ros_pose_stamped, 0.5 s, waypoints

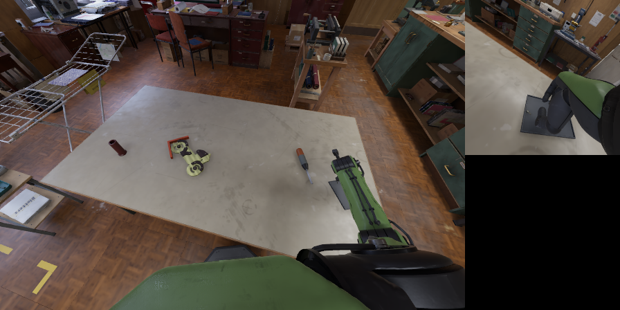R 420 -580 815, 13 -8 -99, -19 -98 5, 6, tips 17 32 106, 18 62 108, 7 43 74, -10 40 66. Base. Head -5 54. Camera 123 -7 1504, 59 -5 -81, -9 -100 0
pose: {position: {x: 0.4203, y: -0.5797, z: 0.8152}, orientation: {x: 0.993, y: -0.093, z: 0.067, w: 0.033}}
gripper: {position: 0.0055}
thumb: {thumb_x: 0.0172, thumb_y: 0.0321, thumb_z: 0.1060}
index: {index_x: 0.0178, index_y: 0.0620, index_z: 0.1079}
middle: {middle_x: 0.0066, middle_y: 0.0432, middle_z: 0.0738}
ring: {ring_x: -0.0099, ring_y: 0.0402, ring_z: 0.0660}
base: {forward: 0.0000, left: 0.0000, turn_left: 0.000}
head: {pan: -0.086, tilt: 0.941}

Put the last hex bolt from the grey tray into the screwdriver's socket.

pose: {position: {x: 0.4197, y: -0.5810, z: 0.7946}, orientation: {x: 0.997, y: -0.026, z: 0.066, w: 0.030}}
gripper: {position: 0.0077}
thumb: {thumb_x: 0.0172, thumb_y: 0.0302, thumb_z: 0.1060}
index: {index_x: 0.0179, index_y: 0.0637, index_z: 0.1078}
middle: {middle_x: 0.0066, middle_y: 0.0433, middle_z: 0.0740}
ring: {ring_x: -0.0099, ring_y: 0.0404, ring_z: 0.0657}
